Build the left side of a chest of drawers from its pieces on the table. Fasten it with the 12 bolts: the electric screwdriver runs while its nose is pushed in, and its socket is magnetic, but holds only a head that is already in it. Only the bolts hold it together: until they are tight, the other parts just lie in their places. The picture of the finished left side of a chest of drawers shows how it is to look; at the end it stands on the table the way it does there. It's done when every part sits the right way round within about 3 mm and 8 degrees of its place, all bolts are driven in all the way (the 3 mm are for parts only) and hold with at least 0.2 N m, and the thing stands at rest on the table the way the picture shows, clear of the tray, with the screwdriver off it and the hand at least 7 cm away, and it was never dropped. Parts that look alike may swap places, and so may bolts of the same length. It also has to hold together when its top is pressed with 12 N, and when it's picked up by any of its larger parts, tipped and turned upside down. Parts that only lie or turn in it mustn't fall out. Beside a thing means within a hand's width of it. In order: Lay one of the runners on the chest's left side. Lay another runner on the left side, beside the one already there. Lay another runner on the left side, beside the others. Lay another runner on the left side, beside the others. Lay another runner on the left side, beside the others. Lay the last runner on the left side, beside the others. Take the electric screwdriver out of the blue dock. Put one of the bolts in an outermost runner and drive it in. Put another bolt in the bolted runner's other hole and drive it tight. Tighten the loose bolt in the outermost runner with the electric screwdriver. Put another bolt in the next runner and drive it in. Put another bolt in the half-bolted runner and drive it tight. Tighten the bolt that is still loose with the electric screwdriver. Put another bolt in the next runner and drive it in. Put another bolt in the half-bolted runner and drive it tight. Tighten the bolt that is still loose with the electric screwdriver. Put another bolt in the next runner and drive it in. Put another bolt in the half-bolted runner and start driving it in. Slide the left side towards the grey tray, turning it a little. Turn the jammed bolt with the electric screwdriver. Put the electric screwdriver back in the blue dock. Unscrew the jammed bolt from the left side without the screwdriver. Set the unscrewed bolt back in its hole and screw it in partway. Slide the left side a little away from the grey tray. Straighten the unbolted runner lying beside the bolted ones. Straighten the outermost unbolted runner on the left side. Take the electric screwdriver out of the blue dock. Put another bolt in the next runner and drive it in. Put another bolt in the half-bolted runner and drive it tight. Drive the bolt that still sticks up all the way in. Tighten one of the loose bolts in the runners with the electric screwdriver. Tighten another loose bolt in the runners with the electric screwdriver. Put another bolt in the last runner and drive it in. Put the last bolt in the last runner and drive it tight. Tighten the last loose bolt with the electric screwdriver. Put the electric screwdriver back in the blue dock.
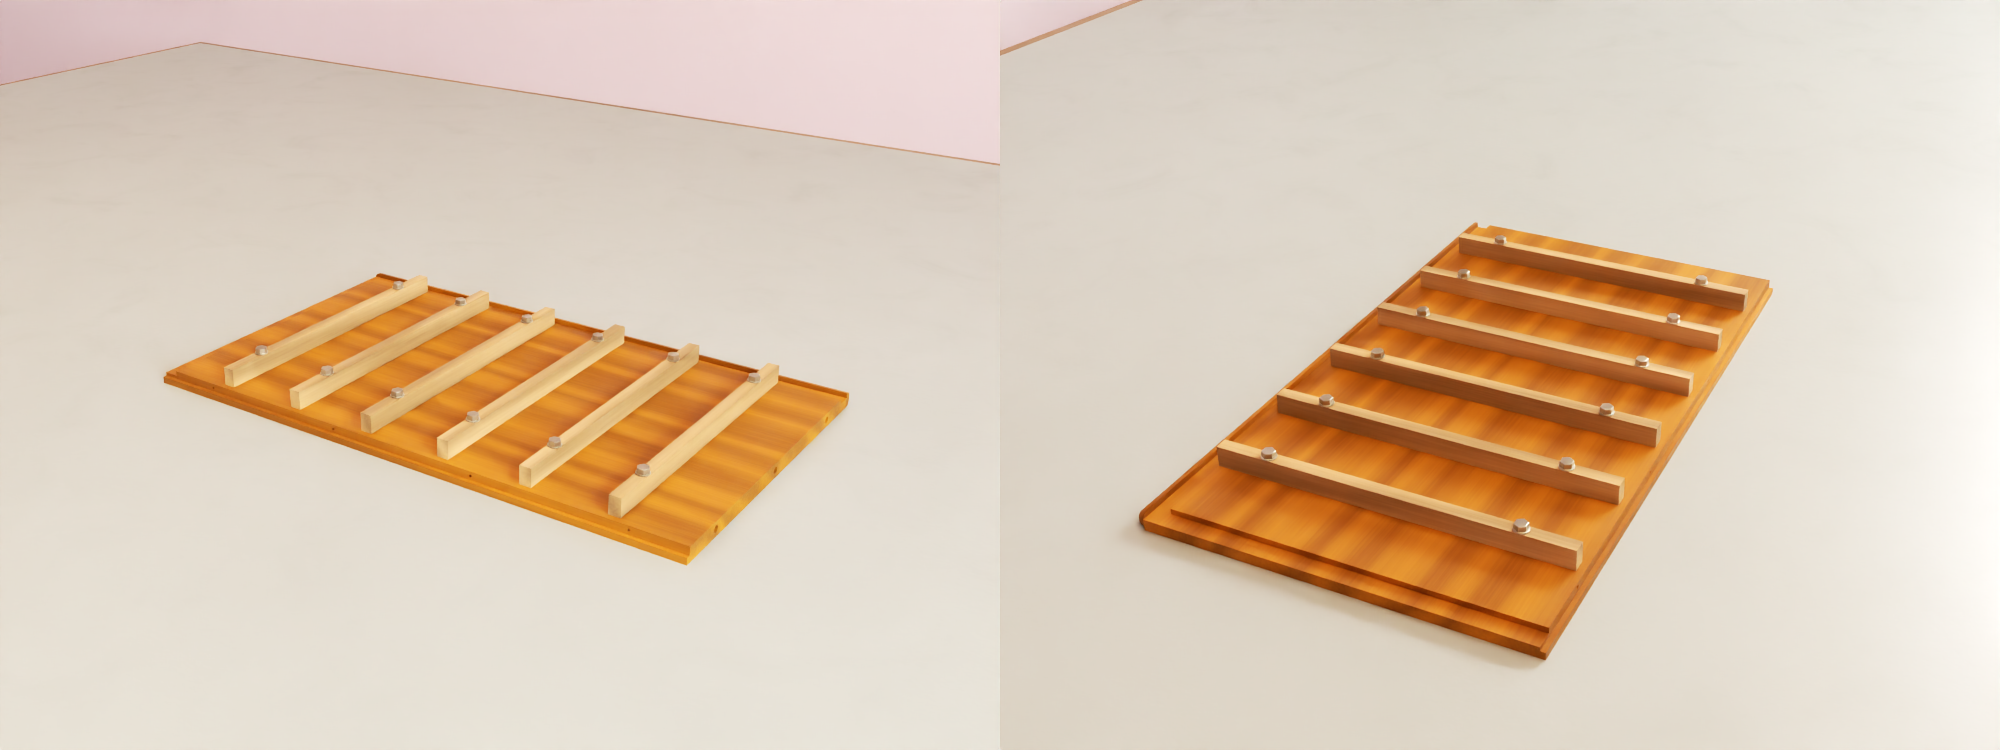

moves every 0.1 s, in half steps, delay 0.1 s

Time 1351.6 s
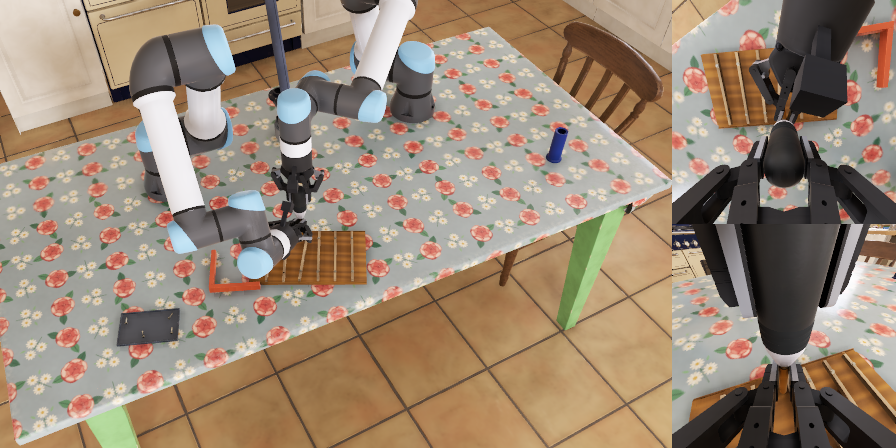C547 R471824552531545584594500466010 L471801554499600496400499509035

hold
hold
hold
hold
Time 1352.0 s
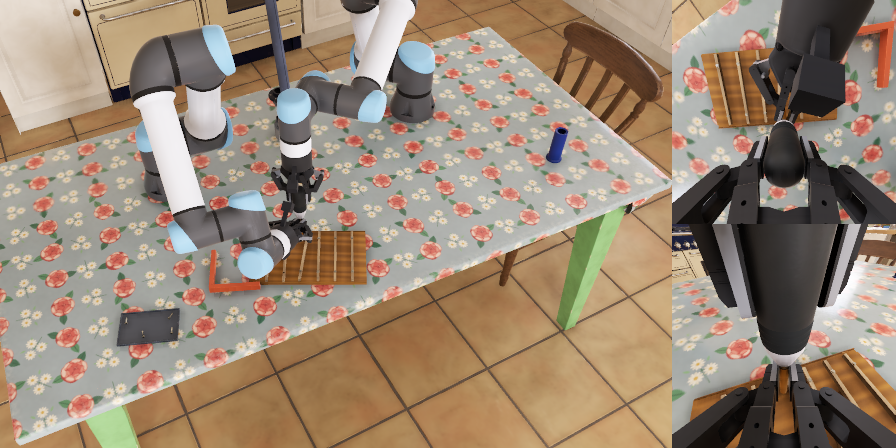C547 R471824552530545584594500466010 L471802554499600496400499509035

hold
hold
hold
hold
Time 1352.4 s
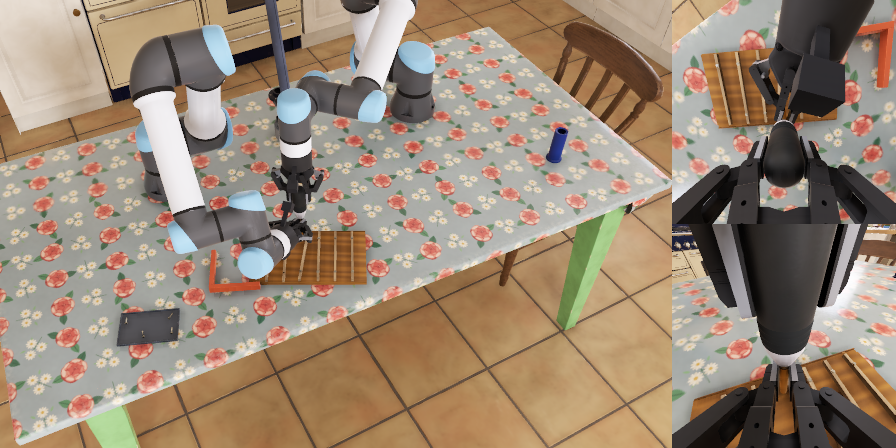C547 R471824552530545584594500466010 L471802554499600496400499509035

hold
hold
hold
hold
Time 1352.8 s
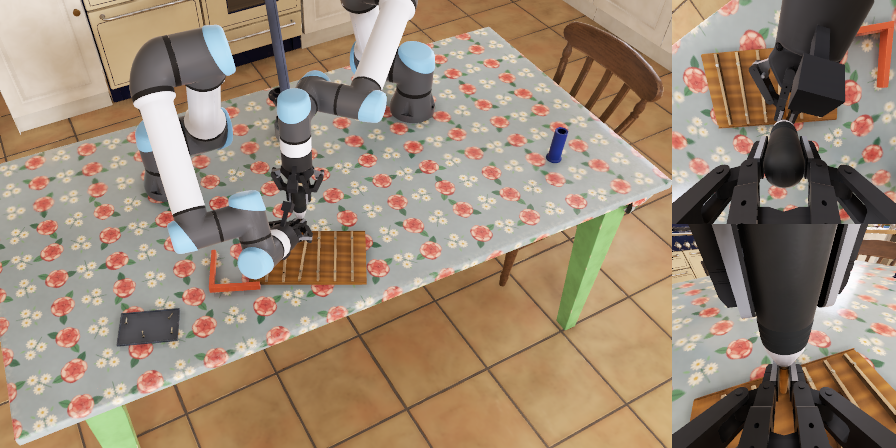C547 R471824552530545584594500466010 L471802554499600496400499509035

hold
hold
hold
hold
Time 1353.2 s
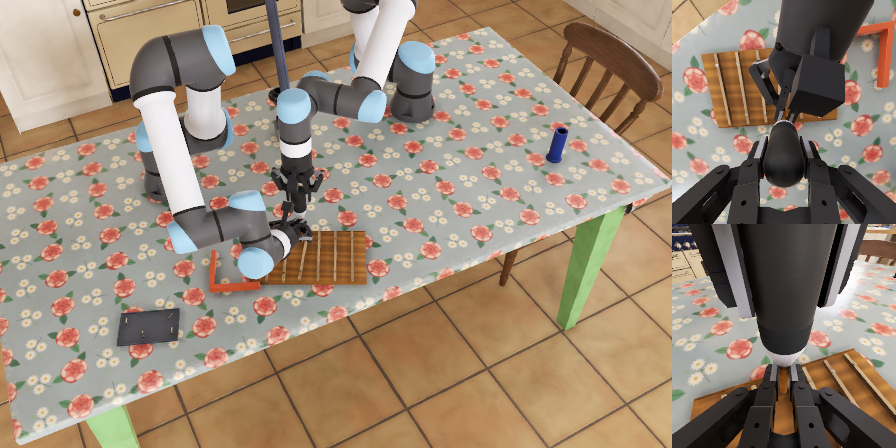C547 R471824552530545584594500466010 L471802554499600496400500509035

hold
R500500500501492498500
R500500500501484498500
R502500501500480500500
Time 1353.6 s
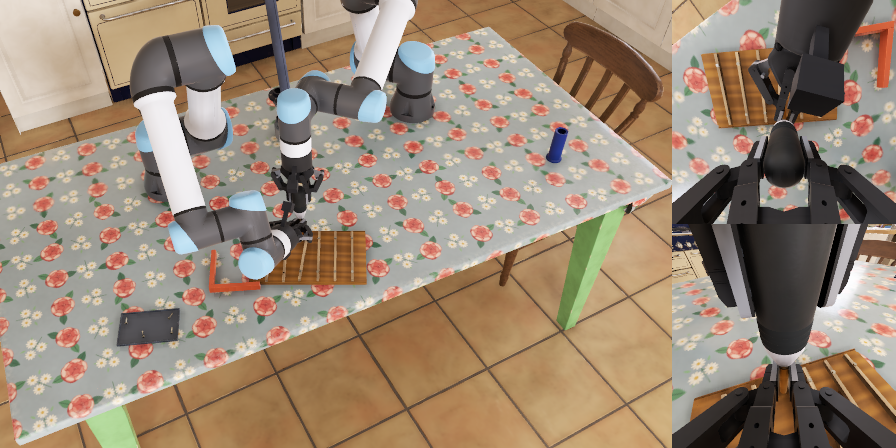C547 R471824552528545585595500468010 L471801554499600496400500509035

R502500501500478500500
R502502501500480500500
R502500501501480498500
R502500501501480498500
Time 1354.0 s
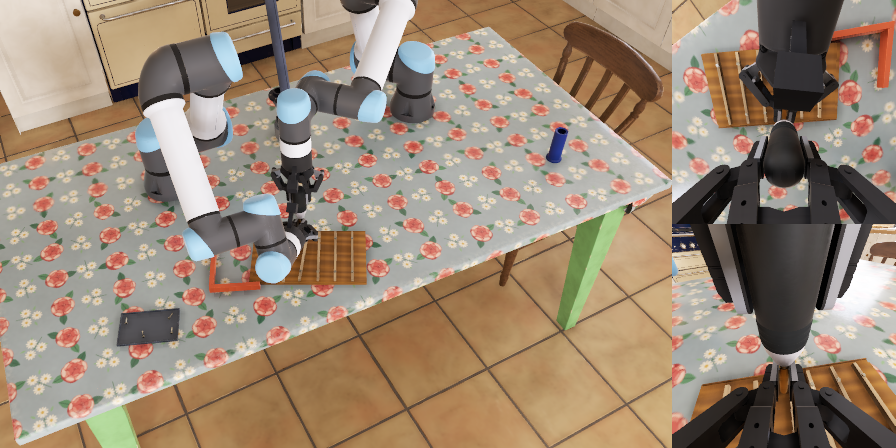C547 R471824552515545588599500483010 L471802554499600496400500509035

R502500501498478499500
R502500501498478499500
R502500501500480500500
R502500501500480500500
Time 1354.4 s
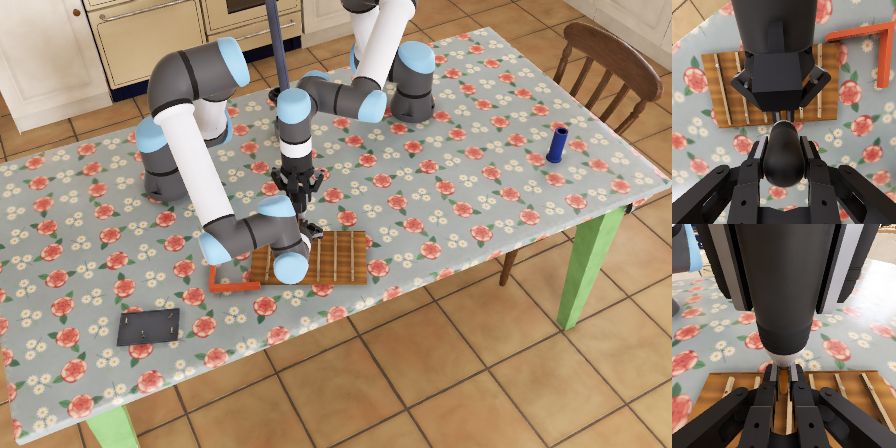C547 R471824552501545589600500499010 L471801554499600495400500509035

R502502501500480500500
R500500500500486500500
R500500500
hold
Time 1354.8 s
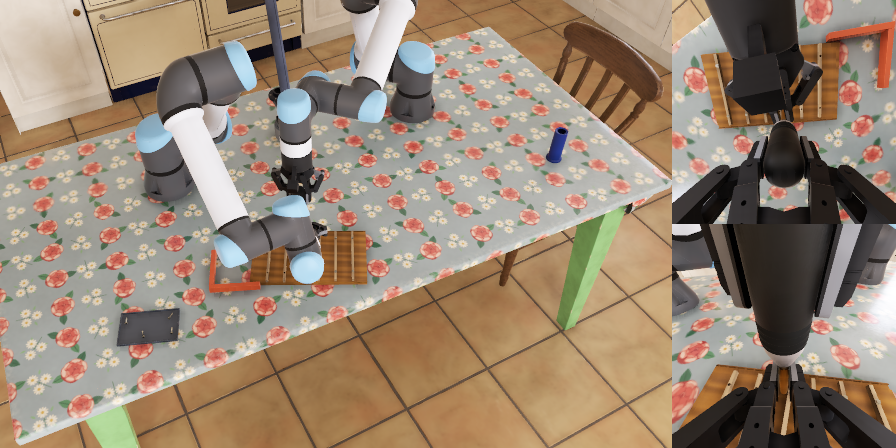C547 R472824552489545589599500512010 L471802554499600495400500509035

hold
hold
hold
hold
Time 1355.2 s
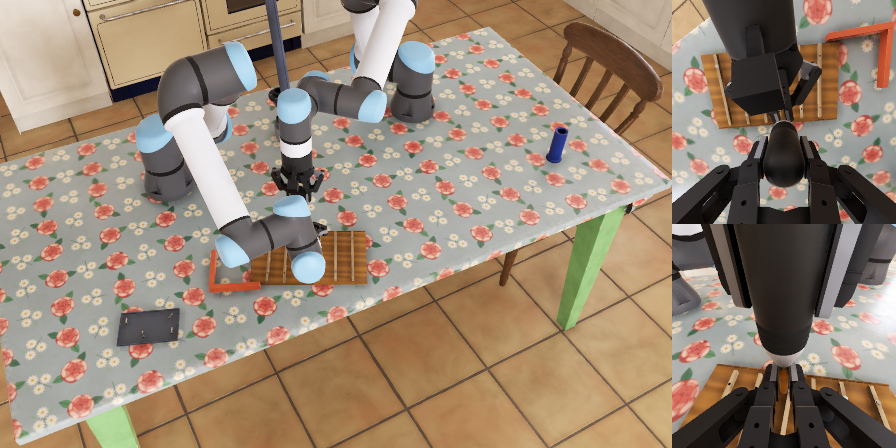C547 R472824552489545589599500513010 L471802554499600495400499509035

hold
hold
hold
hold
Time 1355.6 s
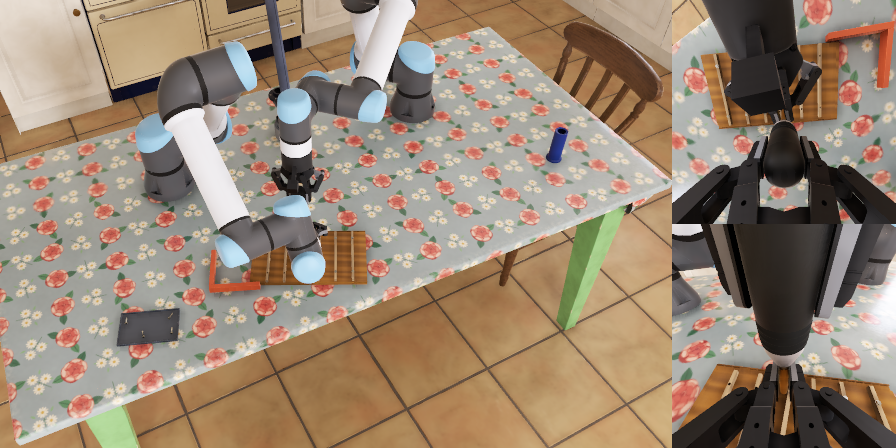C547 R472824552489545589599500512010 L471802554499600495400499509035

hold
hold
hold
hold
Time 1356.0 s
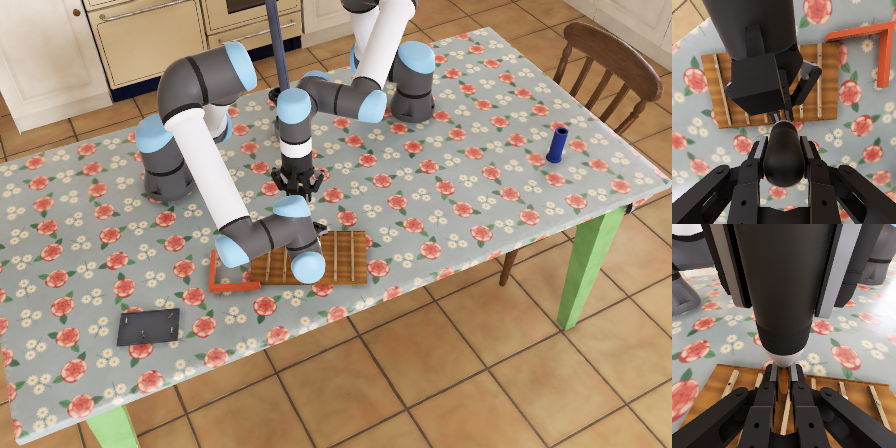C547 R472824552489545589599500512010 L471802554499600495400500509035

hold
hold
hold
hold
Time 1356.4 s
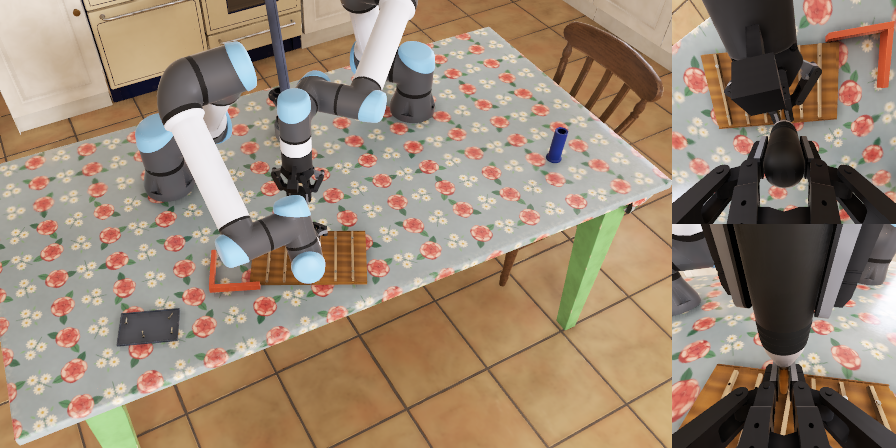C547 R472824552489545589599500512010 L471802554499600495400500509035

hold
hold
hold
hold
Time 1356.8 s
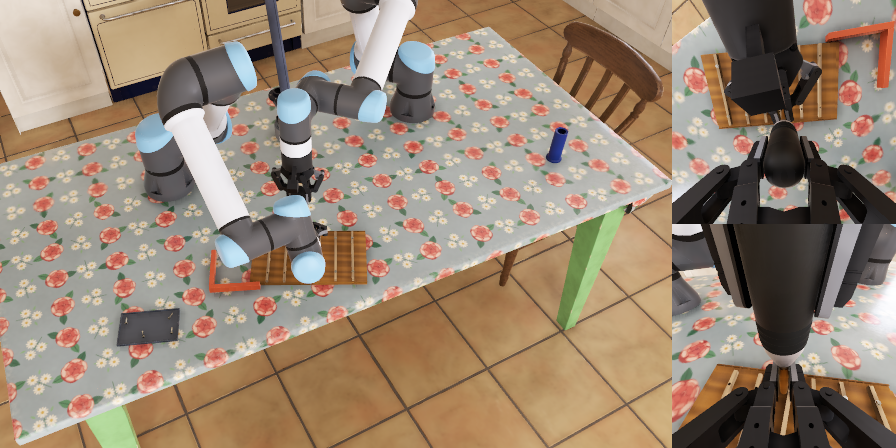C547 R472824552489545589599500512010 L471802554499600495400500509035

hold
hold
hold
hold
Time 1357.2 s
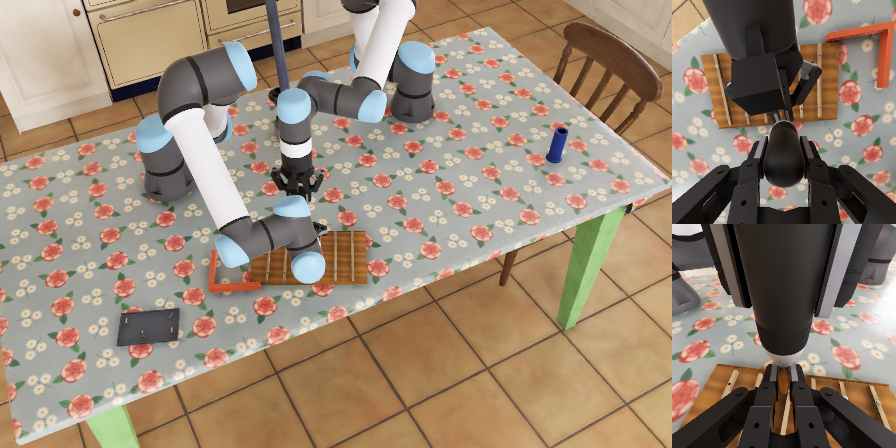C547 R472824552489545589599500512010 L471802554499600495400500509035

hold
hold
hold
hold
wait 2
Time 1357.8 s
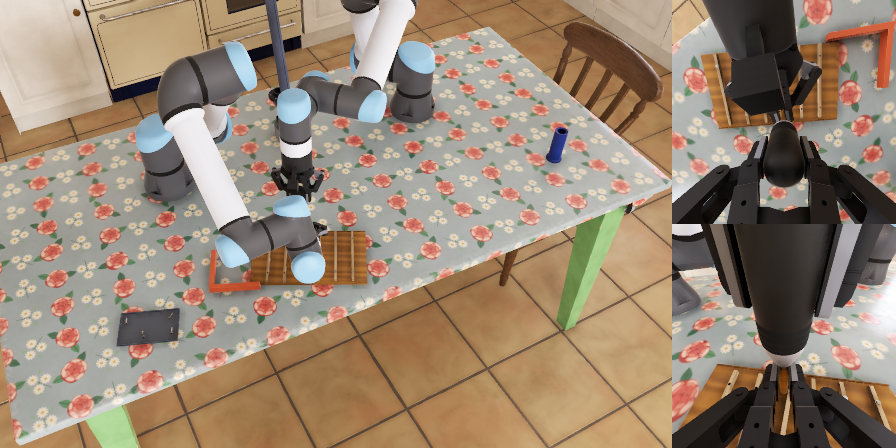C547 R472824552489545589599500512010 L471802554499600495400500509035

hold
hold
hold
hold
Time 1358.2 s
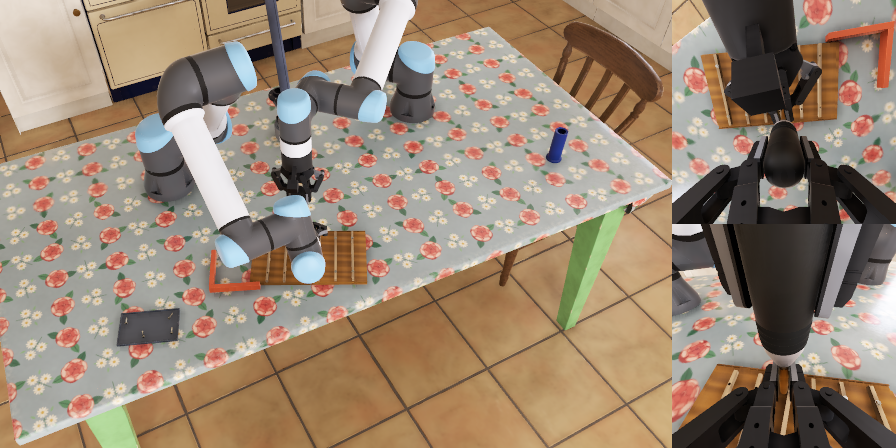C547 R472824552489545589599500512010 L471802554499600495400500509035

hold
hold
hold
hold
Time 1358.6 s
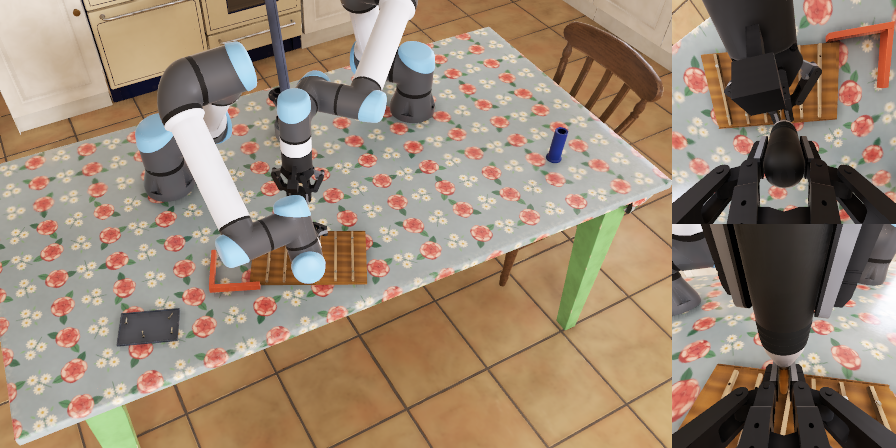C547 R472824552489545589599500513010 L471802554499600495400500509035

hold
R500500500500500500514
R500500500500500500507
hold
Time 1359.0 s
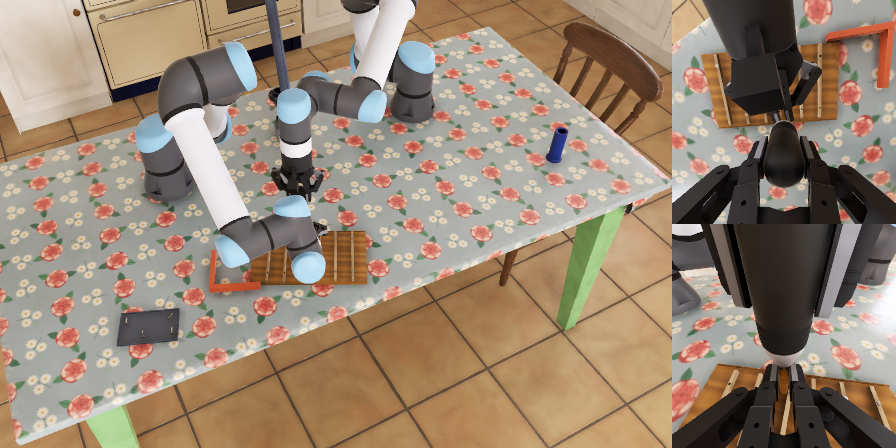C547 R472824552489545589599500513021 L471802554499600495400500509035

hold
hold
hold
R500500500500506500500
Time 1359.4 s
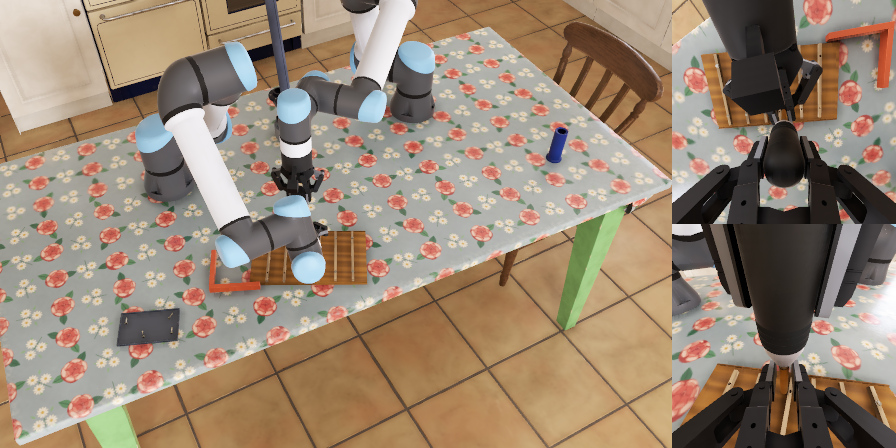C547 R472824552489545589599500513017 L471801554499600495400500509035

R498498499497518501500
R497496497496526500500
R497494497494530499500
R495494496494532499500
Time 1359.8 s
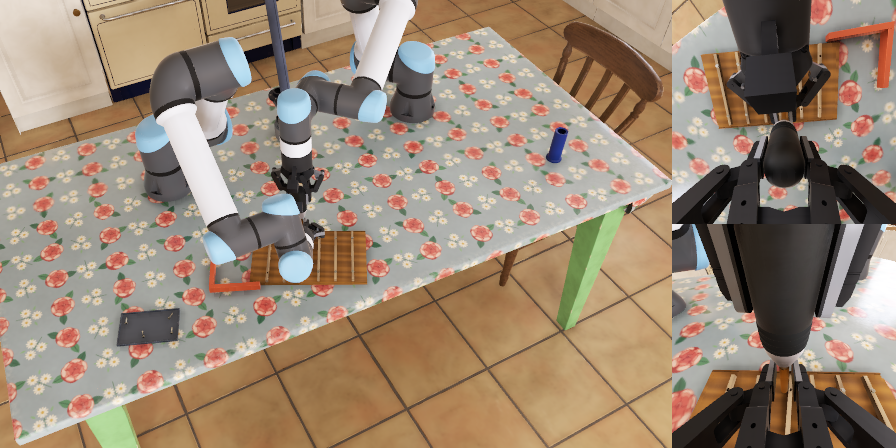C547 R471823552501546589600500498017 L471802554499600495400499509035

R495494496496532500500
R498496495496532500500
R498496495494530499500
R497496497496526500500
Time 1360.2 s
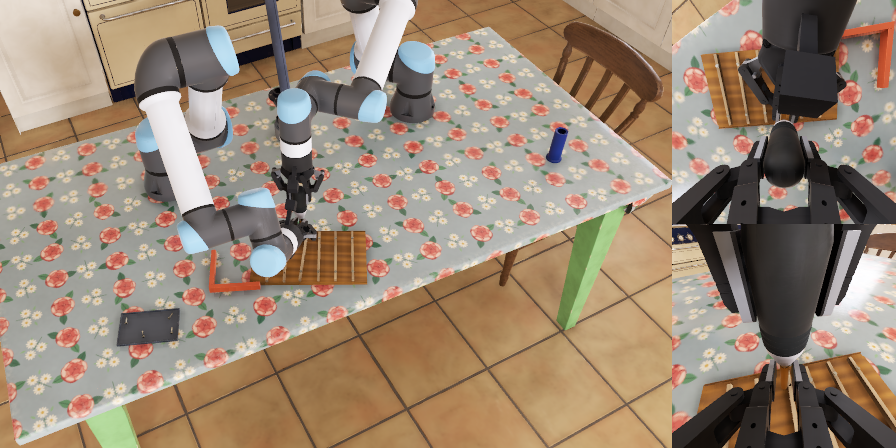C547 R471822551522549584597500475017 L471802554499600495400500509035

hold
R498498499
hold
R500500500498500499483
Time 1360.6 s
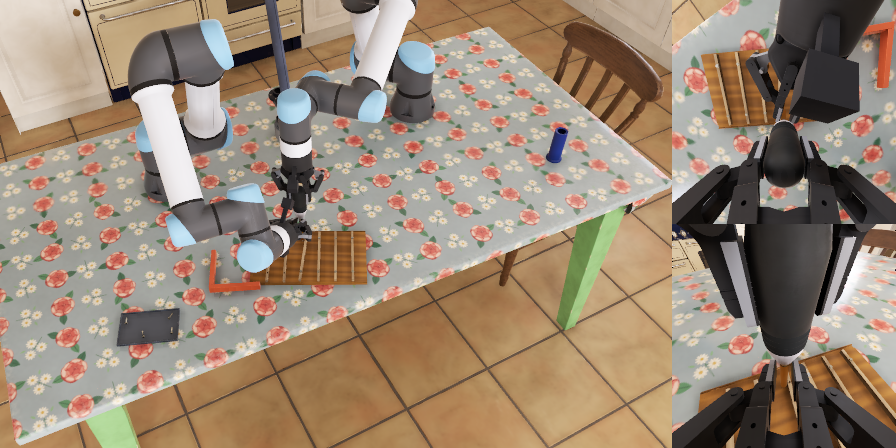C547 R470822550529550581594500466017 L471801554499600495400500509035

hold
hold
hold
hold
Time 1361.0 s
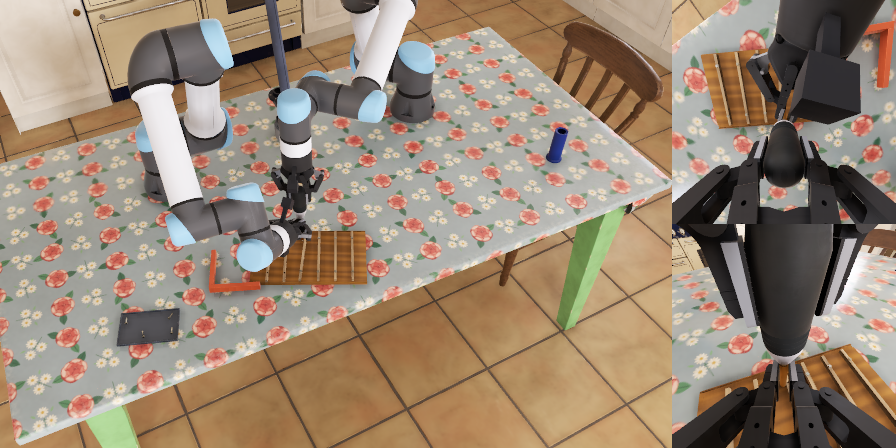C547 R470822551529551581594499466009 L471802554499600496400499509035

hold
hold
hold
hold
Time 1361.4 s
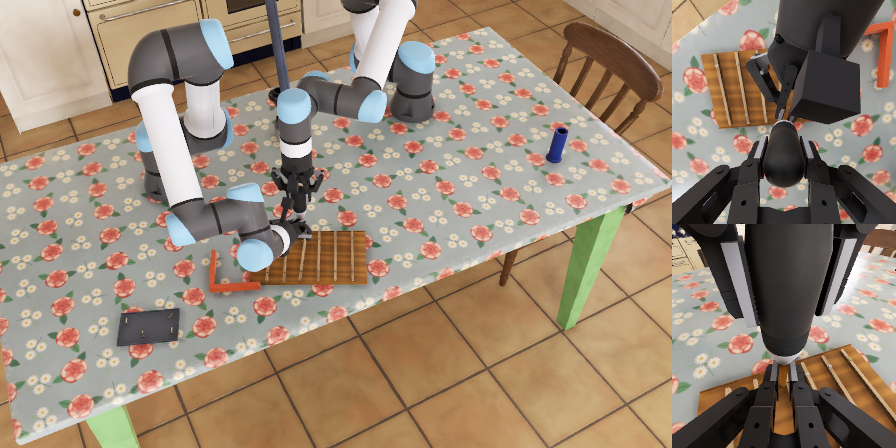C547 R470822551529551581594499466009 L471802554499600496400499509035

hold
hold
hold
hold
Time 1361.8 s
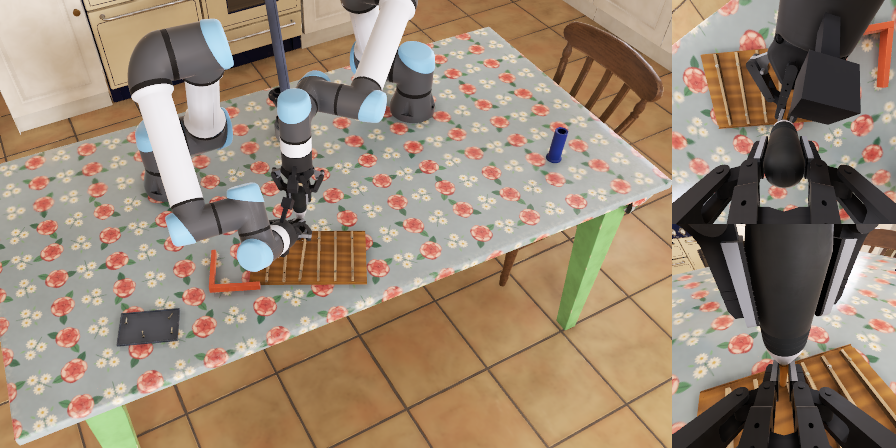C547 R470822551529551581594499467009 L471802554499600496400499509035

hold
hold
hold
hold
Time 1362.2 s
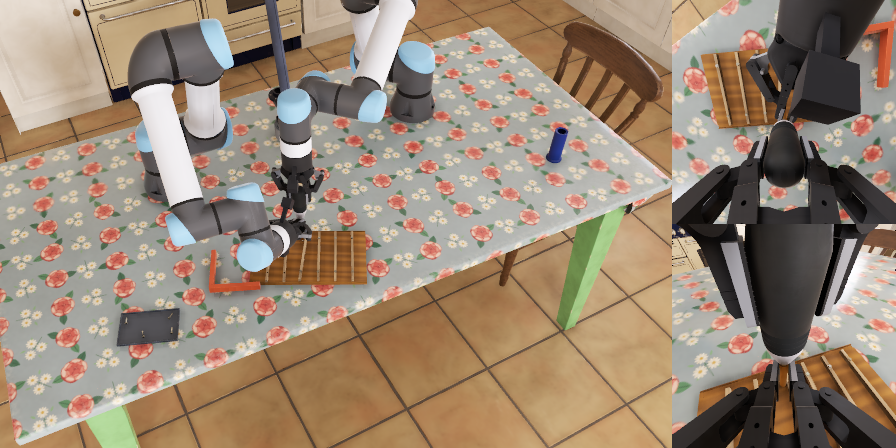C547 R470822551529551581594499466009 L471802554499600496400499509035

hold
hold
hold
R502498501500492500500
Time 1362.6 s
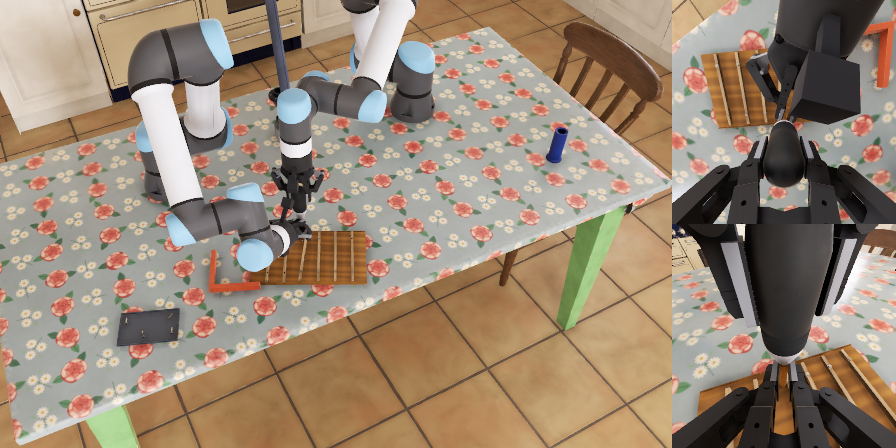C547 R470822551529551581594499467009 L471802554499600496400499509035

R502498501500484500500
R502500501502480501500
R504500502500480500500
R504500502500480500500
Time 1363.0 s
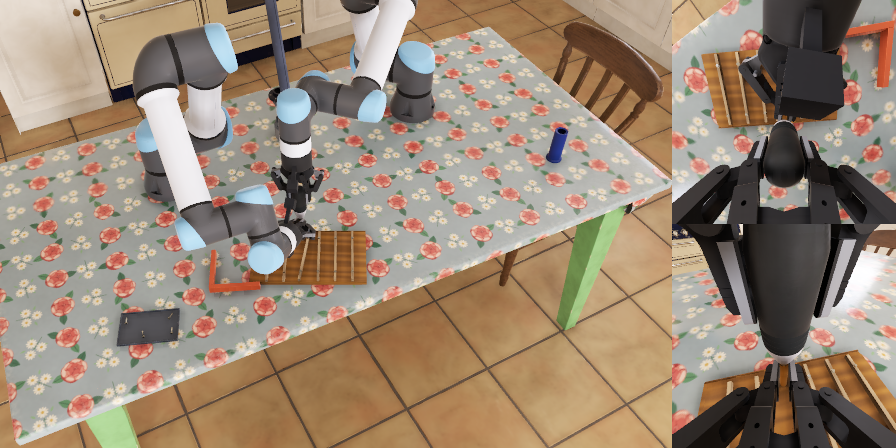C547 R470822550519551584598500478009 L471801554499600496400500509035

R504500502500480500500
R502500501500480500500
R504500502500480500500
R504500502500480500500
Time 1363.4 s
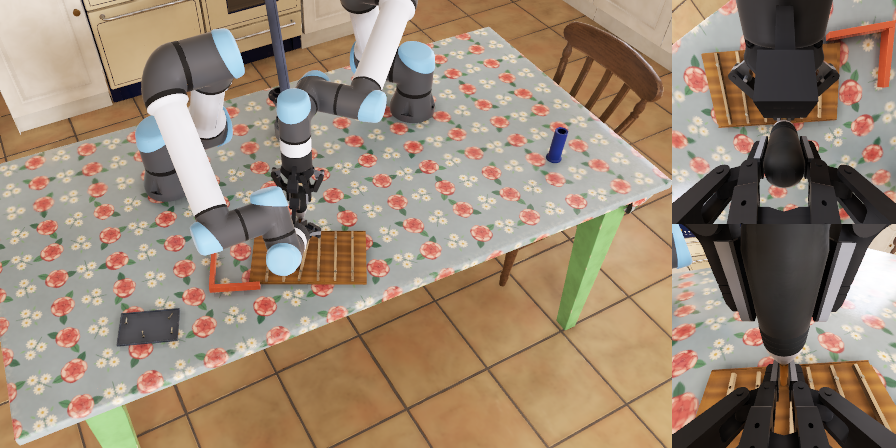C547 R471822550506551586600500493009 L471801554499600496400500509035

R504500502500478500500
R504500502500478500500
R502500501502482501500
R502500501503488499500
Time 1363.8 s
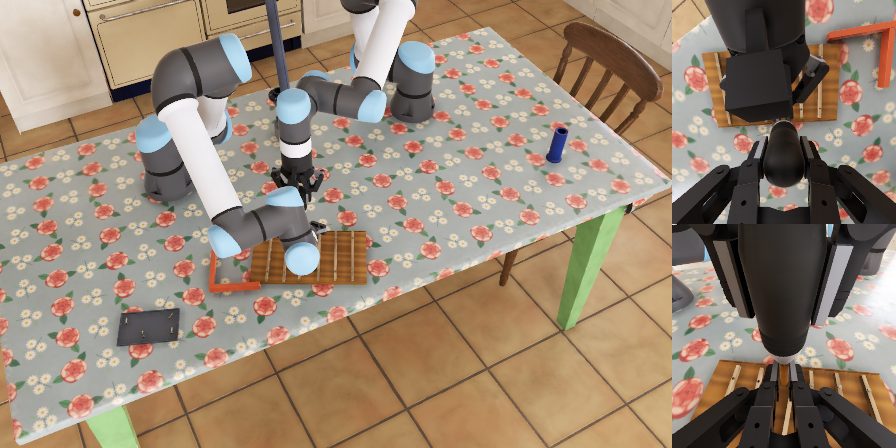C547 R472822550492551585600500509009 L471801554500600496400500509035

hold
hold
R499500502500500500500
hold
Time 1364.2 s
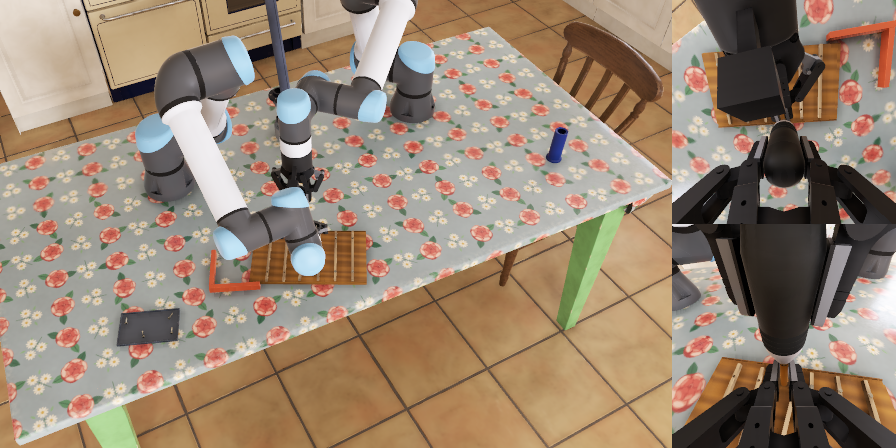C547 R472822550489551586599500513009 L471801554499600496400500509035

hold
hold
hold
hold
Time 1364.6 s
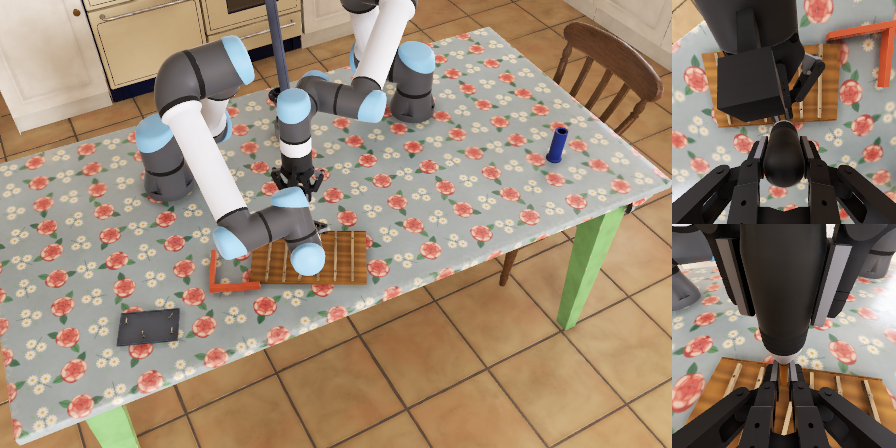C547 R472822550489551585599500513009 L471801554499600496400500509035

hold
hold
hold
hold
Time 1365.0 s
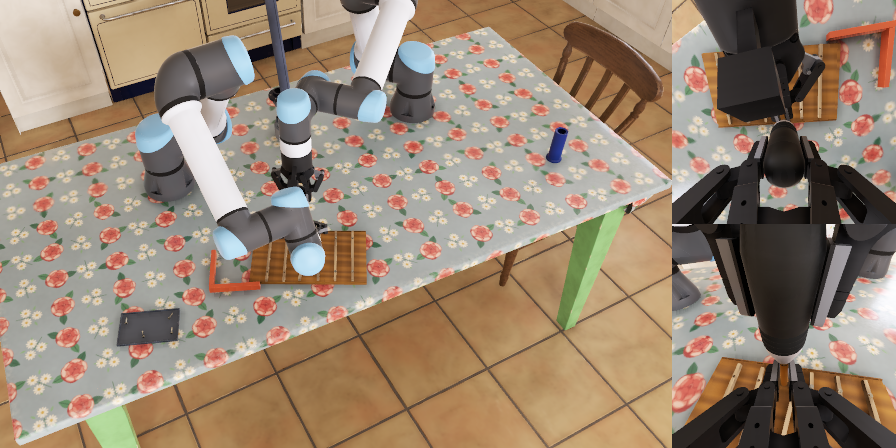C547 R472822550489551585599500513009 L471801554499600496400500509035

hold
hold
hold
hold
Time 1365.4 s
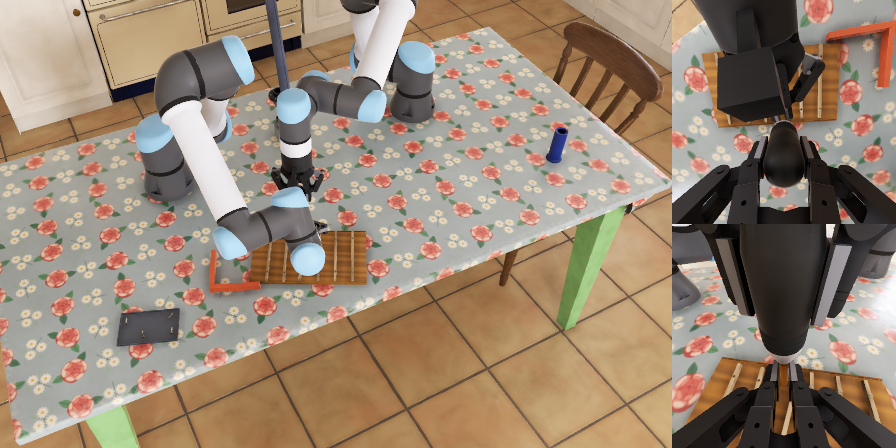C547 R472822550489551585599500513009 L471801554499600496400500509035

hold
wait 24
R499500502500502500500
R499500502500510500500
R499500502500516500500
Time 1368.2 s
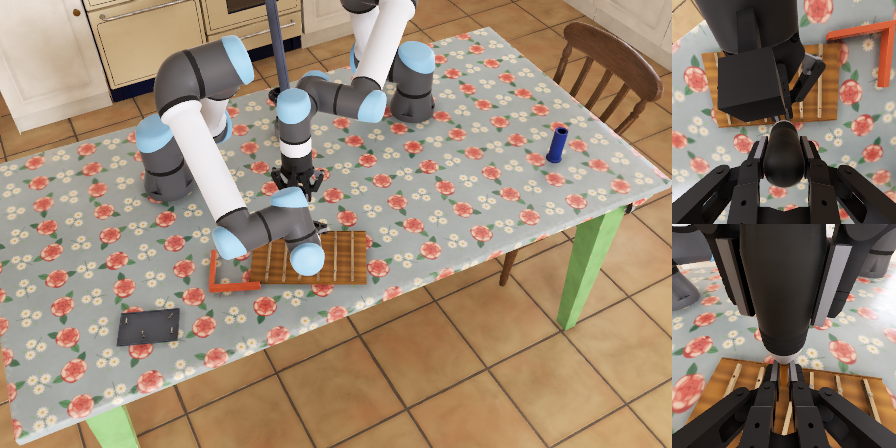C547 R472822550490551586599500511009 L471801554499600496400500509035

R497498501500518500500
R497498501500518500500
R497498501500520500500
R497500501500520500500 L499498497
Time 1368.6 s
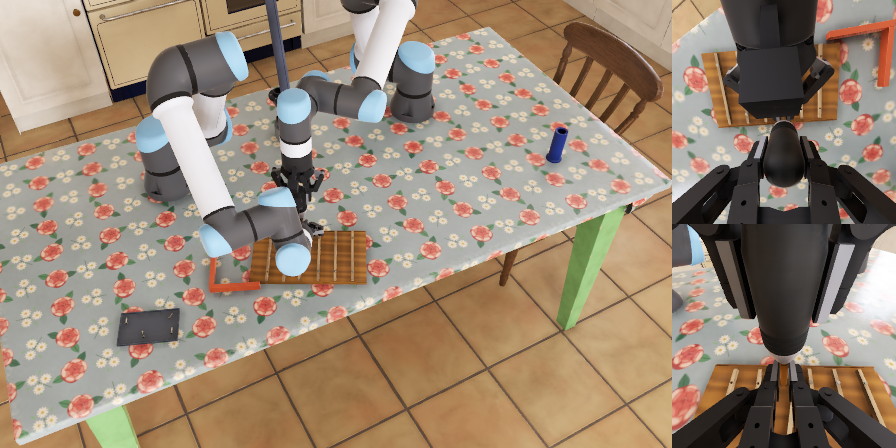C547 R471822550502551586600500498009 L471801554499600496400500509035

R497498501500520500500
R497500501500520500500
R497498501500520500500
R497500501500520500500
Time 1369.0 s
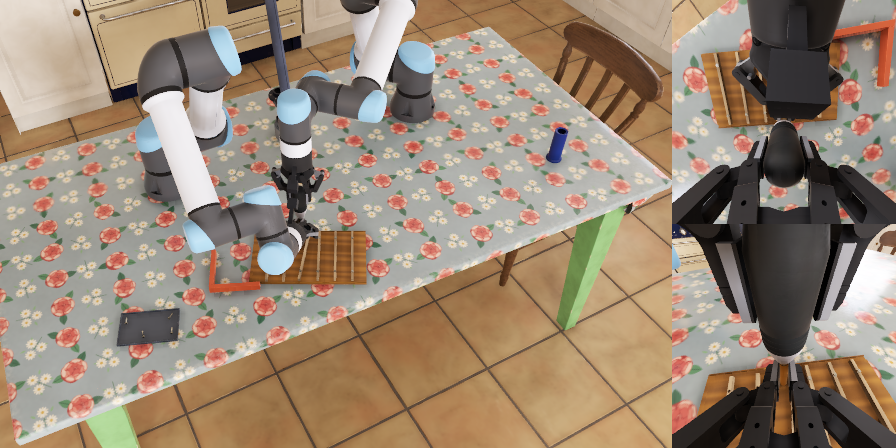C547 R471822550515551585598500483009 L471801554499600496400499510035

R497500501500520500500
R497500501500516500500
R499498502501510498500
hold
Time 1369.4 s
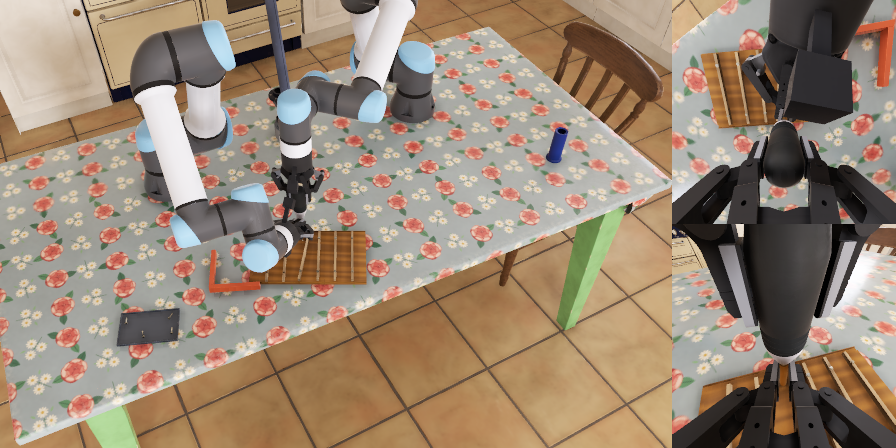C547 R470822550526551582596500470009 L471802554499600496400499510035

hold
R500500500500500500500 L500498500500500500500
hold
hold
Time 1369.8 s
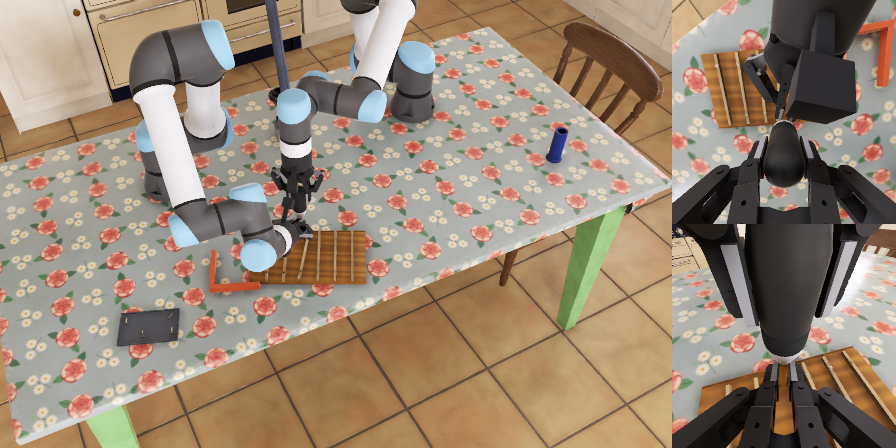C547 R470822550526551582595499470009 L471801554499600496400499510035

hold
L500498500
hold
hold
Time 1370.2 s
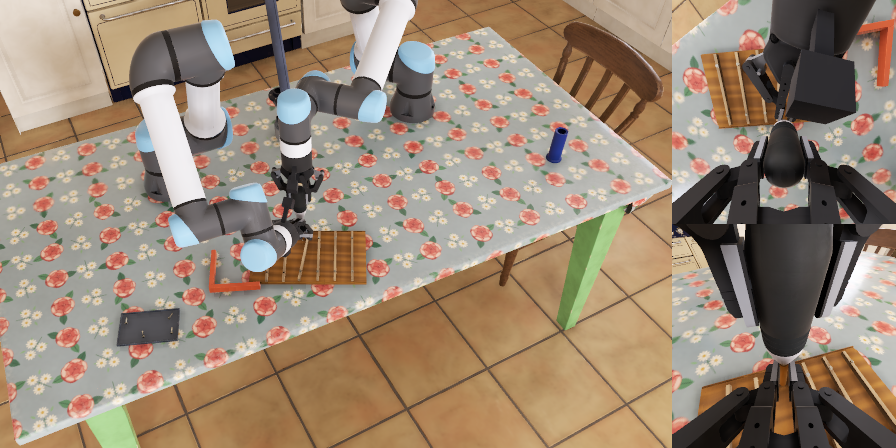C547 R470822550526551582595499470009 L471801554499600496400499510035

hold
hold
hold
hold
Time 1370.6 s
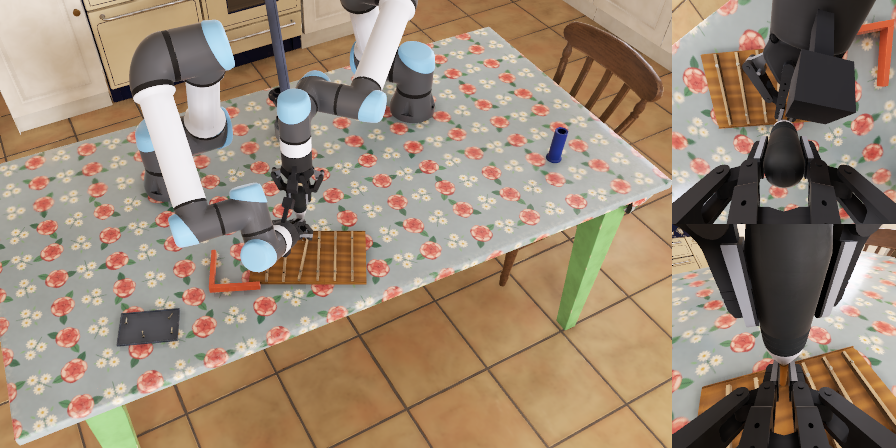C547 R470822550526551582595499470009 L471801554499600496400499510035

hold
hold
hold
hold
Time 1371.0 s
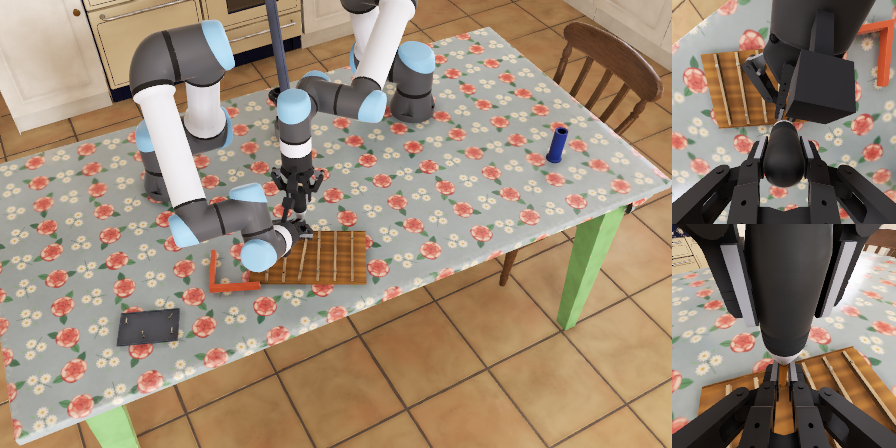C547 R470822550526551582595499470009 L471801554499600496400499510035

hold
hold
hold
hold
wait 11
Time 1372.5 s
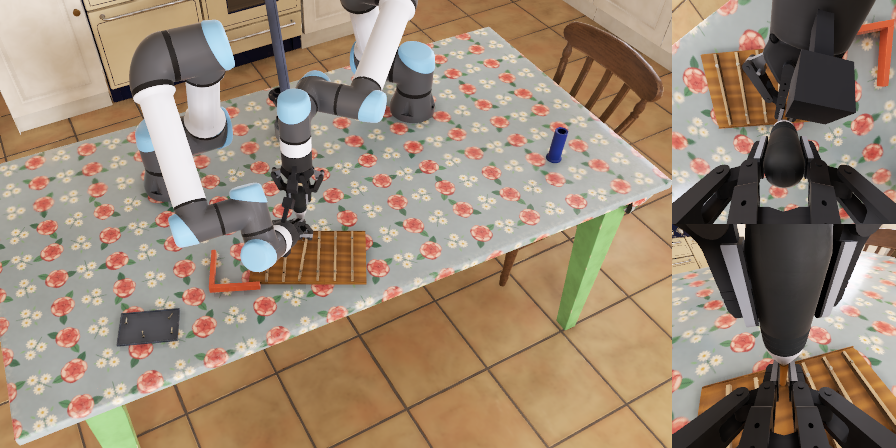C547 R470822550526551582595499470009 L471801554499600496400499510035

hold
hold
hold
hold
